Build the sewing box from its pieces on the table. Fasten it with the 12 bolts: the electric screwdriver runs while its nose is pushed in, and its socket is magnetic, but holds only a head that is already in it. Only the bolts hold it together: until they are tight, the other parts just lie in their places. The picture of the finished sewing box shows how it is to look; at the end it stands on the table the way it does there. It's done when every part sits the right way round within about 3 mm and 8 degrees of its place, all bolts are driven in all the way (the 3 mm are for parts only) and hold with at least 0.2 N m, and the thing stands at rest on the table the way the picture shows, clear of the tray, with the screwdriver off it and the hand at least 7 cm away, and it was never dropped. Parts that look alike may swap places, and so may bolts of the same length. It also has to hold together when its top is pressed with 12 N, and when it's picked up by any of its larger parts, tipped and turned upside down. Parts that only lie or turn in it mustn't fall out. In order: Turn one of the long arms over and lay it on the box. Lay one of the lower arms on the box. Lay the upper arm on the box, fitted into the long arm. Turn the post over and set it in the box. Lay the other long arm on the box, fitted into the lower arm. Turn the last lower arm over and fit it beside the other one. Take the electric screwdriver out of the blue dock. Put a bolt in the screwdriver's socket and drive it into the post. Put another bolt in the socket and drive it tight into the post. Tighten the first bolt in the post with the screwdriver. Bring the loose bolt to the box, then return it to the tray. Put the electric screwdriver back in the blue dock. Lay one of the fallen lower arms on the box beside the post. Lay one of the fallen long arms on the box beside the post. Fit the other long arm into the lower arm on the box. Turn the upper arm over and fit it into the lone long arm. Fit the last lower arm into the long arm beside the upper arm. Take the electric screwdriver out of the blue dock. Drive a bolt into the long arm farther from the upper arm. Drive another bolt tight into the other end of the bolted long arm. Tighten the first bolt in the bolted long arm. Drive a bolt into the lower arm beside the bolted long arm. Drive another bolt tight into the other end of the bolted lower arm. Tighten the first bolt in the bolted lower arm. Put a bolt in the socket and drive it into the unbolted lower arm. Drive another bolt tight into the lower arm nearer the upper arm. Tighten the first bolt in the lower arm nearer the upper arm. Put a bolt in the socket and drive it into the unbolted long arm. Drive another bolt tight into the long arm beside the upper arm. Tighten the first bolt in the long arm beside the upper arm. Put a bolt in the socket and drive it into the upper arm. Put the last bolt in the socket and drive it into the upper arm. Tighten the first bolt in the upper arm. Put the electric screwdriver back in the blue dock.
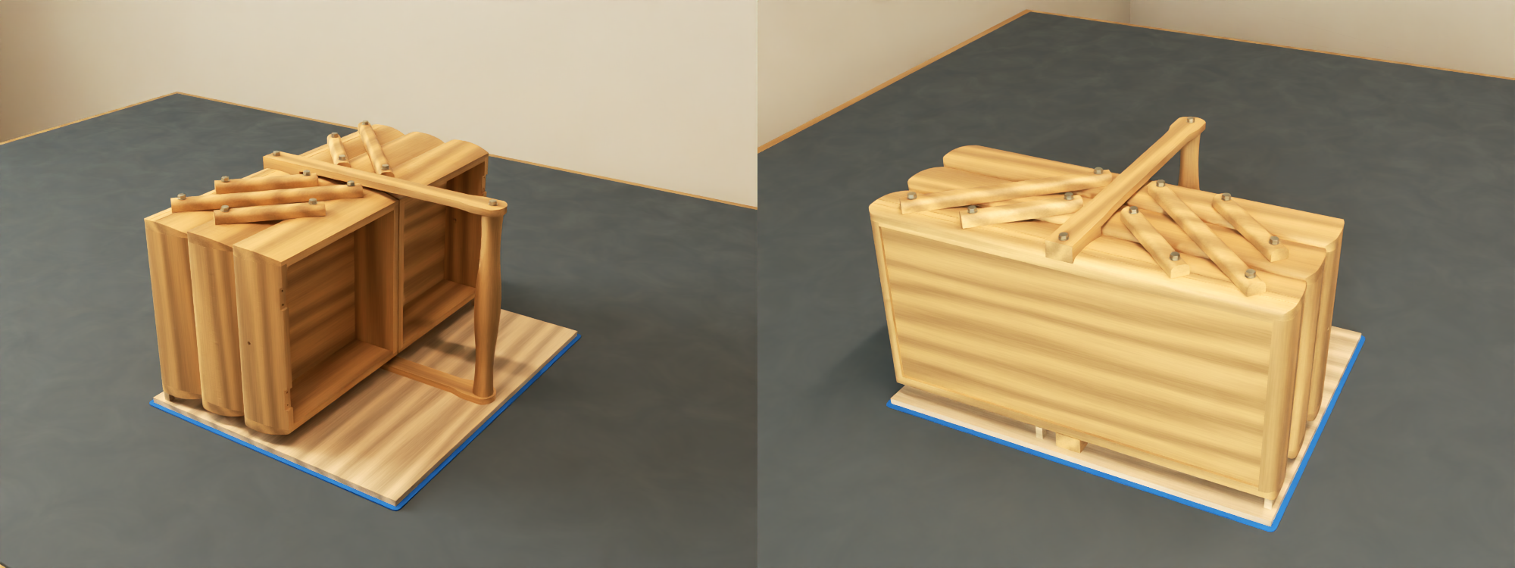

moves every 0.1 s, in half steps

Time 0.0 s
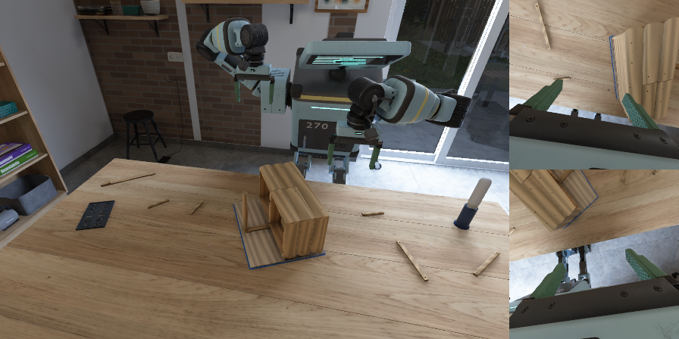C533 R501586494500600500402500521110e457546555 L572611425500600500402500521110e645575445

hold
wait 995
L503494497
L509492495e508486503
L521496488500496500500
L537506478500494500490
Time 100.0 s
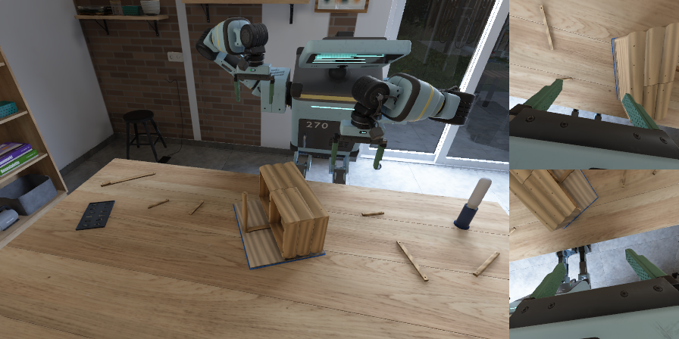C533 R501586494500600500402500521110e457546555 L576610423500600500402500519110e647574445

L556526469500492500500
L569540462500490500479
L570552460500488500500
L569562462500488500477e559530501
L566566462500488500500
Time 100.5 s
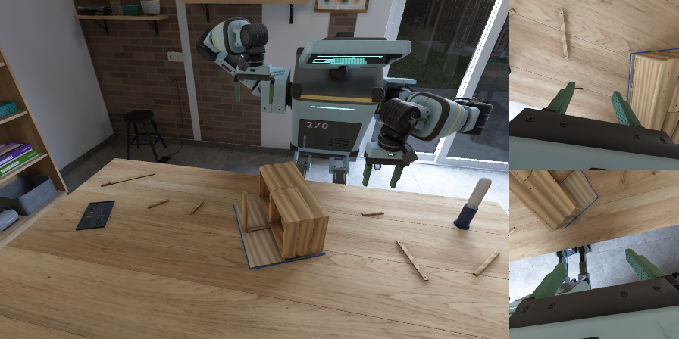C533 R501586494500600500402500521110e457546555 L594624413500600500400500509063e662581445

L564568463500490500479
L562572463500490500500
L560574464500488500492
L557576467500488500500
L556580469500488500500e532532508
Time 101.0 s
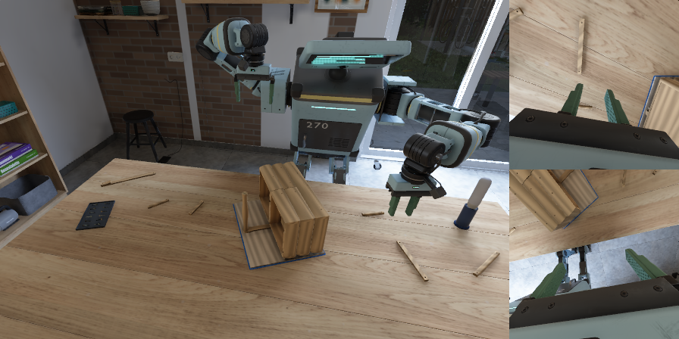C533 R501586494500600500402500521110e457546555 L611644404500600500400500498041e674592447

L552584470500488500500
L547580474499488499500
L537572481499490499500
L527560485500494500500
L516542490500496500500
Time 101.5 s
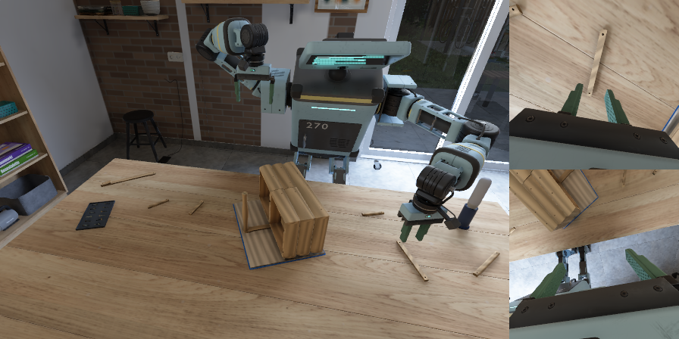C533 R502586494500600500402500521110e457546555 L621663398500600500401500490041e679601449

L509524495
L503510497
hold
hold
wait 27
L500502500500500500496
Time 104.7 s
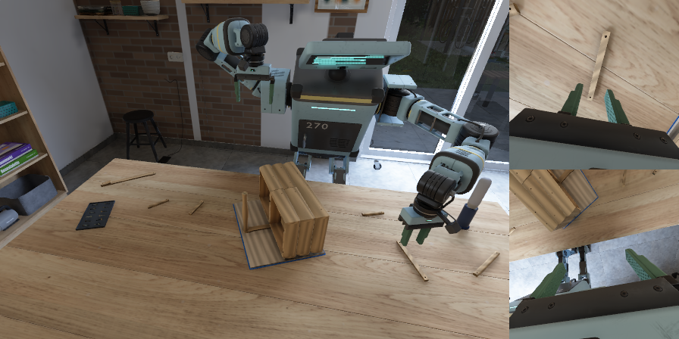C533 R501586494500600500402500521110e457546555 L622665398500600500401500489041e679602449

L500510500
L501520501500500500495
L500532503e500508500
L499540501500500500494
L500536500
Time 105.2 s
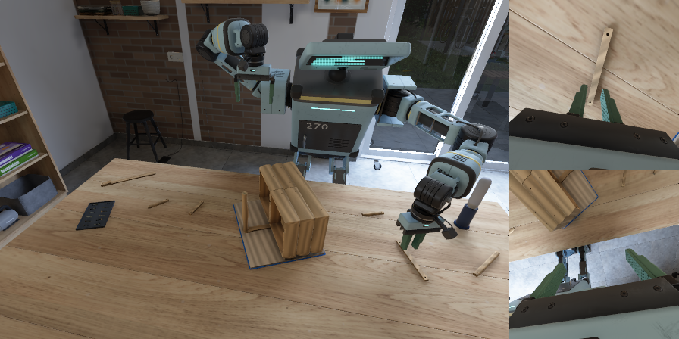C533 R501586494500600500402500521110e457547555 L622672398500600500401500489026e679605449

L500528500
L500522500
L500516500500500500497
L500510500
L500506500
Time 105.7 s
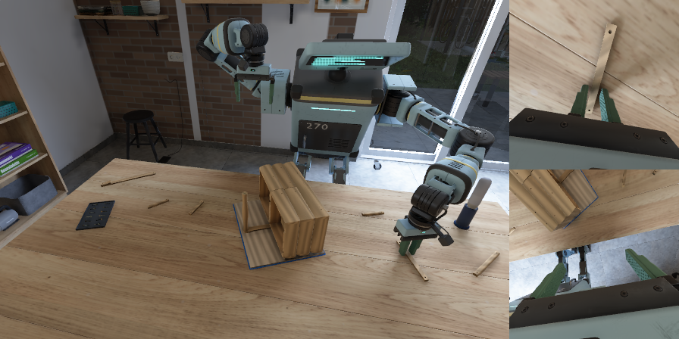C533 R501586494500600500402500521110e457547555 L622677398500600500401500489023e678607449

hold
hold
L500500500500500500495
hold
L500500500500500500495
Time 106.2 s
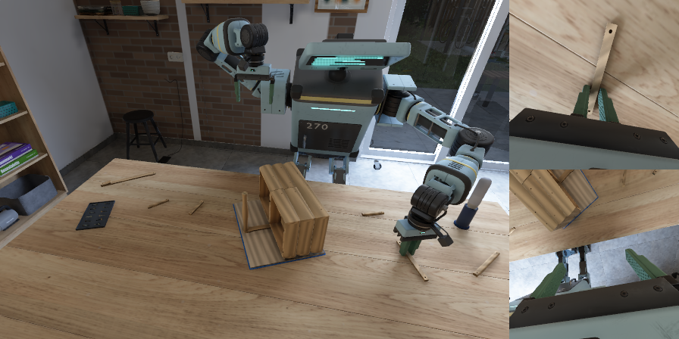C533 R501586494500600500402500521110e457547555 L622678398500600500401500489018e678608449

hold
L499500499500500500496
hold
L500500500
L500500500499500501505
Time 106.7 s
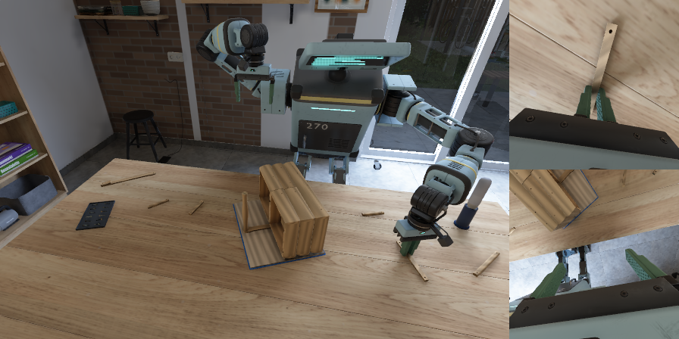C533 R501586494500600500402500521110e457547555 L622678398500600500401500489012e678608449

hold
hold
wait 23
L500496500
L500490500
L500480500503498500500
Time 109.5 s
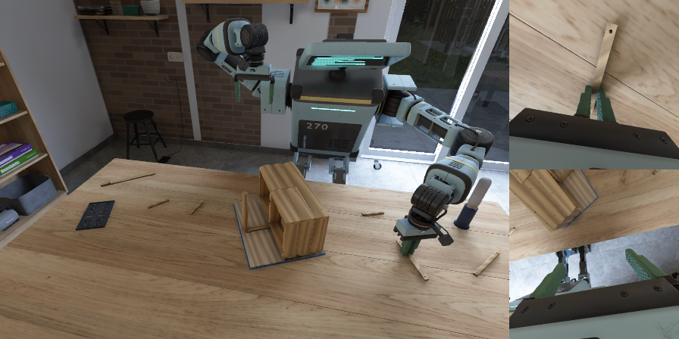C533 R501586494500600500402500521110e457547555 L622677398500600500401500489012e679607449

L497468503506496500500
L493460507508492500500
L488454514516488502500e489478494
L483450519523484503500
L477450522527480505500
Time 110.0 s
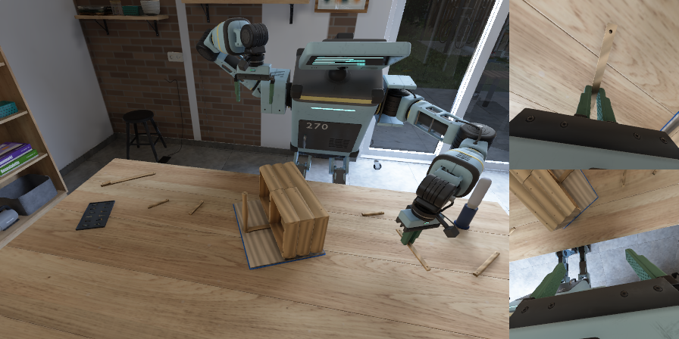C533 R502586494500600500402500521110e457547555 L619665401498599511402500480012e676603448

L475452524525478506500
L475450524527478508500
L473450526528478509500
L470452526528478509500
L470452526527478510500
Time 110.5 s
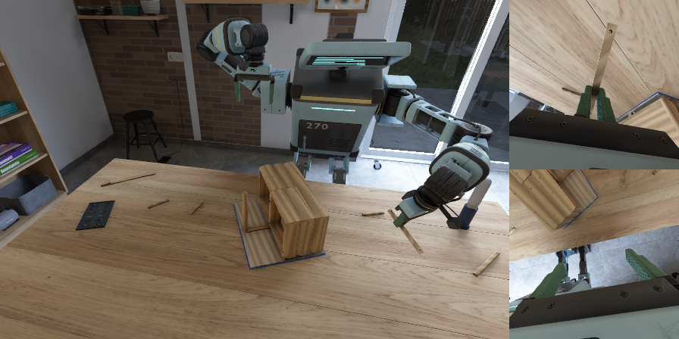C533 R501586494500600500402500521110e457547555 L612652407485593534408500460012e672601446

L470452526525478512500e497492500
L468452528525476515500
L467450526525476515500
L467454526525478515500
L466452528524478516500
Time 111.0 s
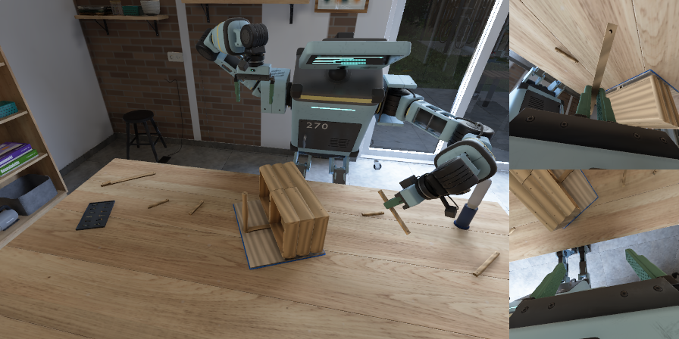C533 R501586494500600500402500521110e457546555 L603639414464580549419500441012e672600446

L466452528522478517500
L464452526522478520500
L463452525521478522500e524506508
L463454525519478520500
L463454525519478520500
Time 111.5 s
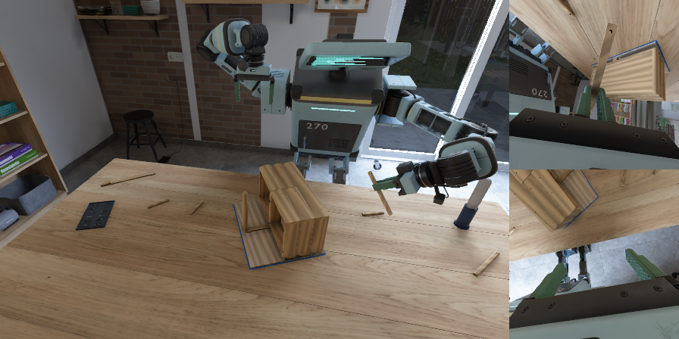C533 R501586494500600500402500521110e457547555 L593626421441561553433500425012e678602448

L461452523519476523500
L460454522518476524500
L460456522517478523500
L459456520515478524500
L457458519514478526500
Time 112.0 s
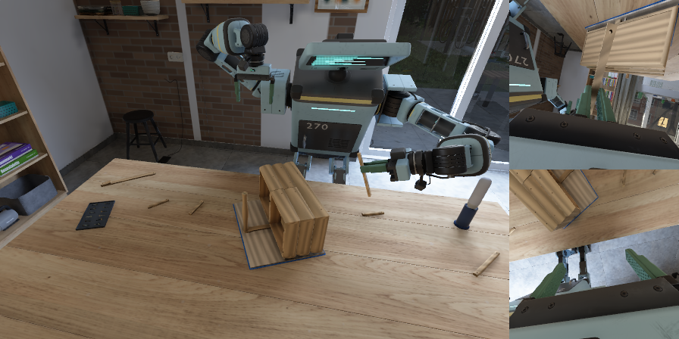C533 R501586494500600500402500521110e457547555 L582613427419538545451500413012e684607451

L456458520514478526500
L456460520514478526500e510534513
L456462518512476527500
L456464518509478527500e498546510
L459468515507480524500
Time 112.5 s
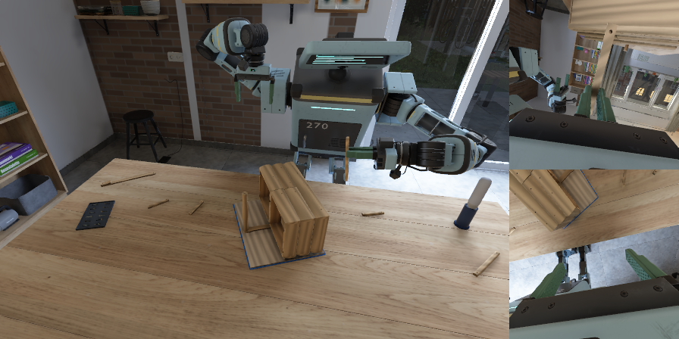C533 R501586494500600500402500521110e457546555 L569602432405512529471500404012e686616454

L462474512505484520500
L469482511504490513500
L477492508501494507500
L489498503
L496500501501500501500
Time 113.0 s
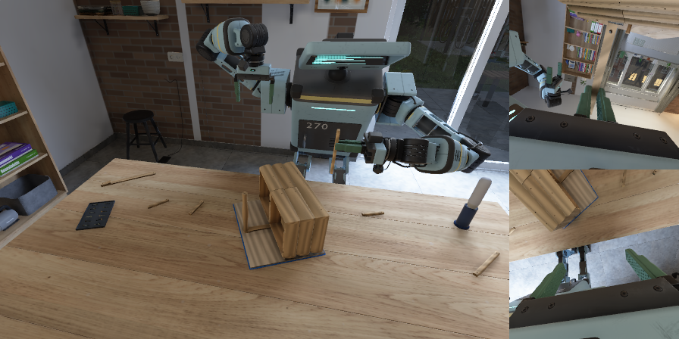C533 R501586494500600500402500521110e457547555 L562598434402501520480500402012e683619454

hold
hold
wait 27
R499500499500502497500
R497502500499506496500
R496502499497508491500e493508513
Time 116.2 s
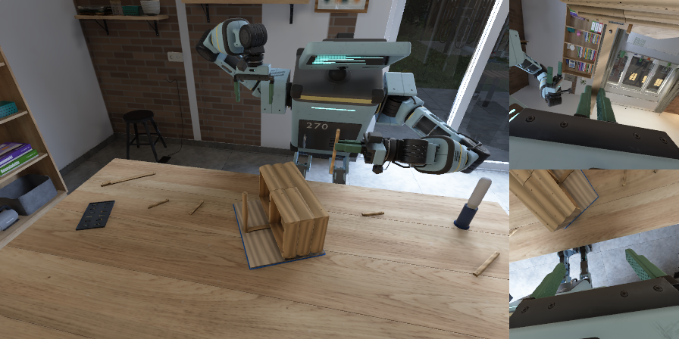C533 R501586494502600499403502523110e456547555 L562598434402500521479500402012e683620454

R493502498496510487500
R492504497496514484500e490516518
R490506496496516482500 L500500500
R490504493496518479500e487526524
R489506491495520474500e487530527
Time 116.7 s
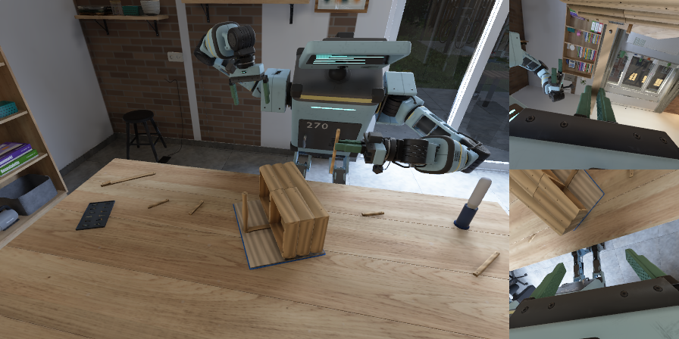C533 R499587492517598495408518535110e453553560 L562598434402500521479500402012e683619454

R489506491495524472500e484536527
R489506488495524469500e481542524
R490508484496524465500e480548522
R490508481497526462500e480554519
R492508480497526459500e480558517
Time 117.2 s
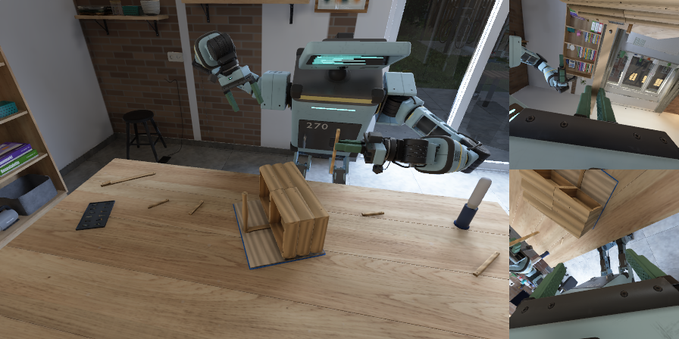C533 R496589488545588484429546553110e448565567 L562598434402500521479500402012e683619454

R493508476498524458500e480560511
R496508470499524456500e480564505
R501508466501522455500e482568498
R504508463502520453500e483570491
R508508459505518451500
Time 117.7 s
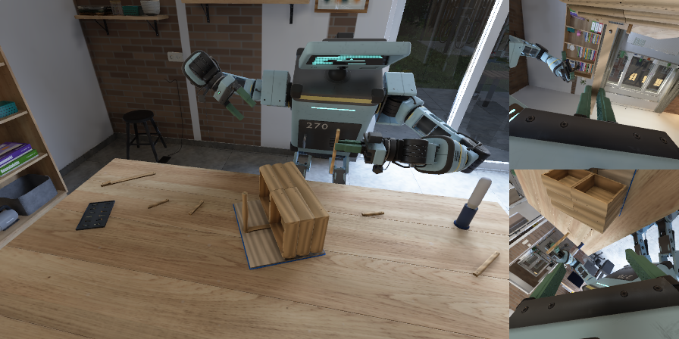C533 R496591480573562472467568566110e443583567 L562598434402500521479500402012e683619454

R512508455507516452500e488568476
R517510451511514454500e489564469
R522508448514512454500e494562462
R528508445515508455500e495556455 Le500502500
R536512446516506459500e497550450
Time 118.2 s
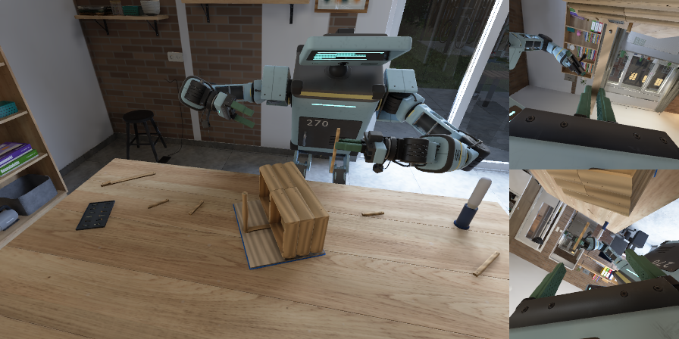C533 R501594467590530468505566575110e441600558 L562598434402500521479500402012e683619455

R546502442518504458500e498548441
R552498442521502461500e503538436
R553508446522500468500e507530438
R558512450522498471500e510524438
R560512453523496475500e511518439
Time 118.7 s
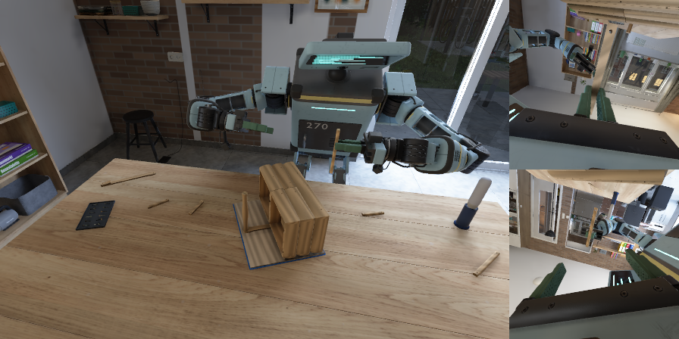C533 R516595453596505471524544587110e442611541 L562598434402500521479500402012e683620454

R563512456523496481500e513512438
R564512460523496483500e512508441
R564514466523496486500e515504444
R561512471521496491500e515498449
R558514474519496493500e515494452
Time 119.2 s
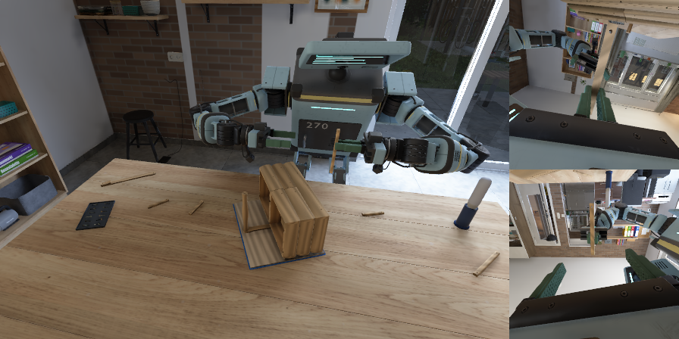C533 R533599443597497476525520595110e446612525 L562598434402500521479500402012e683620454

R556516477517496495500
R550514480516496496500e515490461
R543514484514498500500
R537512489513498502500
R531512492511498500500e508492476
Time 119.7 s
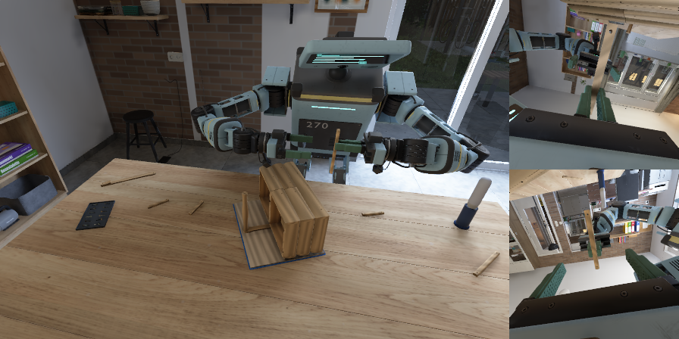C533 R547603438598499479522505598110e451611514 L562598434402500521479500402012e683620454

R524510491508500500500
R519506493506500500500
R511502497
hold
hold
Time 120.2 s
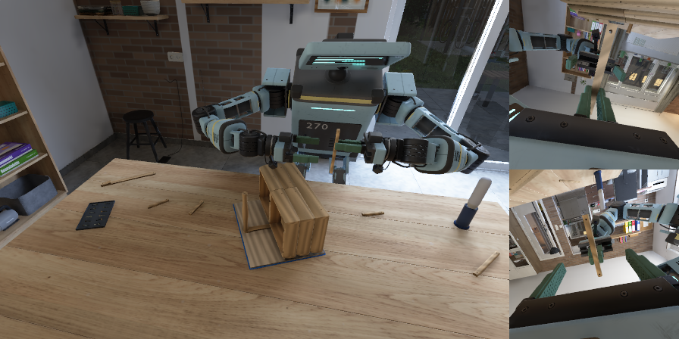C533 R551604437598500479521501598110e452610511 L562598434402500521479500402012e683620454

hold
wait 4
R500500500500500500465
hold
hold
hold
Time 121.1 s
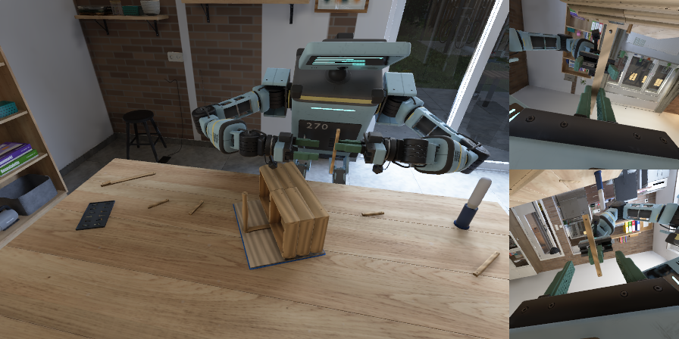C533 R551604437598500479521501598075e452610511 L562598434402500521479500402012e683620454

R500500500500500500464
hold
hold
hold
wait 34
R504500499500500500497
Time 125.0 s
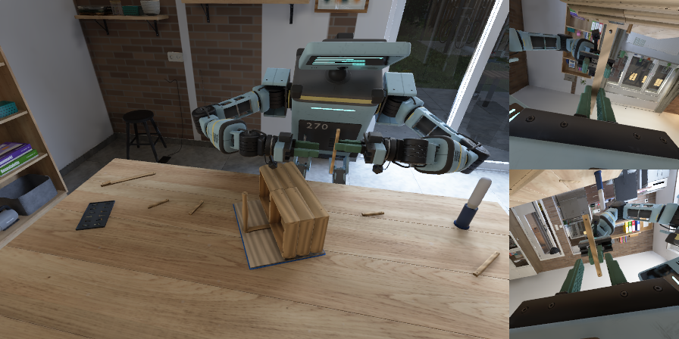C533 R551604437598500479521501598039e452610511 L562598434402500521479500402012e683620454

R511500497501500501507
R524502493501500501495
R536502491e515496475
R540502489501500499494
R534502492
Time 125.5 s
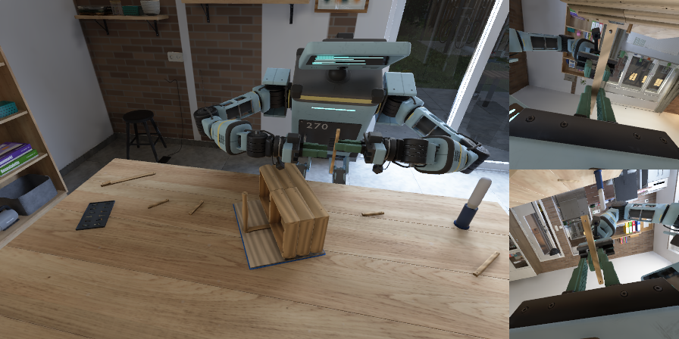C533 R558605435598500479521500598025e455609506 L562598434402500521479500402012e683620454

R526502495
R518500496
R513498496499500501497
R509498497
R504500499
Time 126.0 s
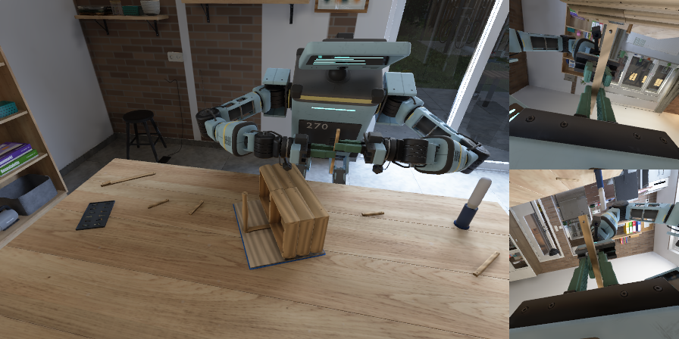C533 R563605434598500479521500598022e457609503 L562598434402500521479500402012e683620454

hold
R500500500501500499495
hold
R500500500500500500495
hold
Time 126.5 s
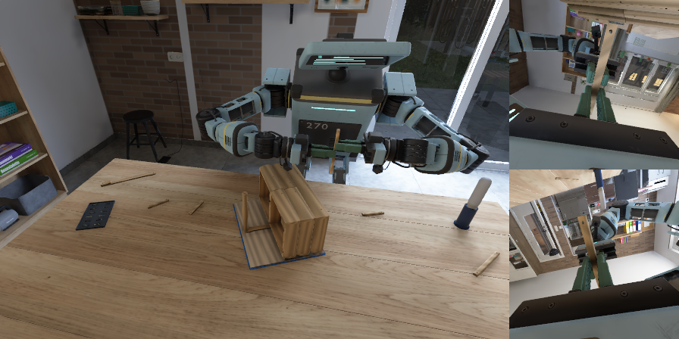C533 R563605434598500479521500598012e458610502 L562598434402500521479500402012e683620454

R500500500500500500496
hold
R500500500500500500497
R500500500500500500497
R500500500500500500497
R500500500500500500497
R500500500500500500497
R500500500500500500497
R500500500500500500497
R500500500500500500497
R500500500500500500497
R500500500500500500497
R500500500500500500497
R500500500500500500497
R500500500500500500497
R500500500500500500497 L500500500500500500515
R500500500500500500497
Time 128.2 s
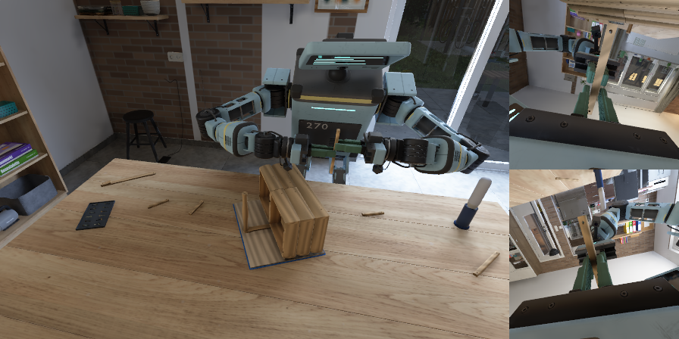C533 R563605434598500479521500598011e458610502 L562598434402500521479500402024e683620454

R500500500500500500497
R500500500500500500497
R500500500500500500497
R500500500500500500497 L504500499
R500500500500500500497 L511500497500500500505
R500500500500500500497 L521500496
R500500500500500500497 L530500494
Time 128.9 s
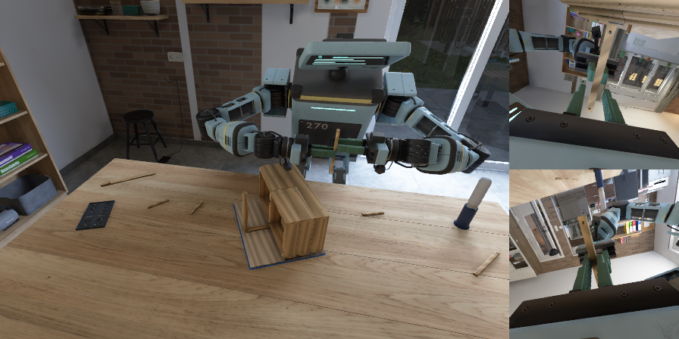C533 R563605434598500479521500598011e458610502 L564598434402500521479500402032e685620455

R500500500500500500497 L533500491
R500500500500500500497 L528500492
R500500500500500500497 L517502495
R500500500500500500497 L507500499500500500505
R500500500500500500497
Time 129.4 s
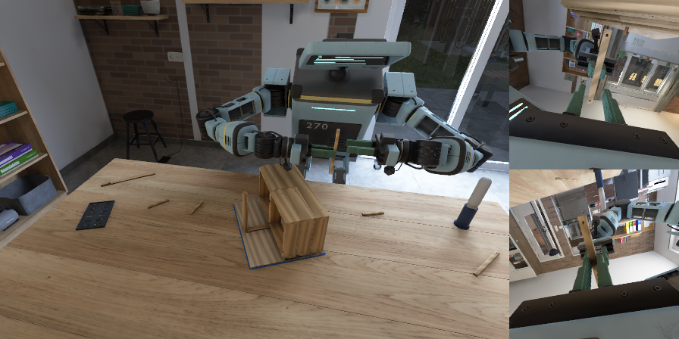C533 R563605434598500479521500598011e458610502 L570598432402500521479500402037e689621457

R500500500500500500497 L500500500500500500497
R500500500500500500497
R500500500500500500497
R500500500500500500497
R500500500500500500497
R500500500500500500497
R500500500500500500497
R500500500500500500497
R500500500500500500497
R500500500500500500497
R500500500500500500497
R500500500500500500497
R500500500500500500497
R500500500500500500497
R500500500500500500497
R500500500500500500497
R500500500500500500497
R497500500500500503497 L500498500
R493502498500502506497 L503494500499500499500
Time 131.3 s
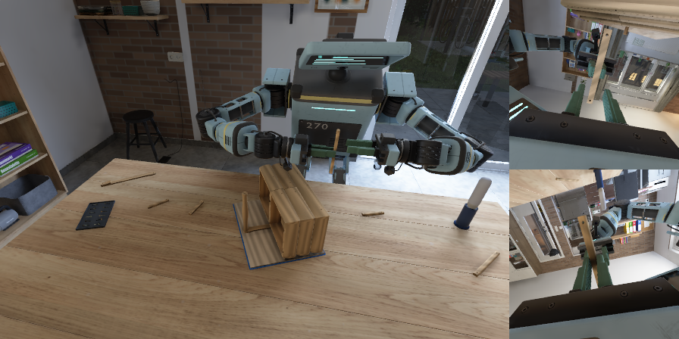C533 R563605434598501479521500598011e457609503 L570598432402500521479500402034e689621457

R486506497504504513497 L510490499499500496500
R482510495505506520497 L518488496499500496500
R479514493507506527497 L527486493499500493500
R476518490509508533497 L537484492499500490500
R475516485511508534497e500412503 L545486490497500489500
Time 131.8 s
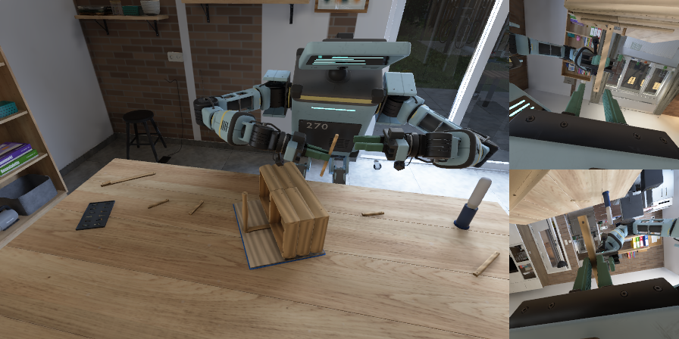C533 R558608432594522474526500596011e455596504 L576595431402506520480500402034e693616458

R475516485511508534497 L551490490496500487500e531466515
R476516484512510536497 L557494487496500484500
R478516483512510536497 L558496486496500484500
R479522481513508534497 L558506486496500484500
R479518478513508534497 L560504484496500484500
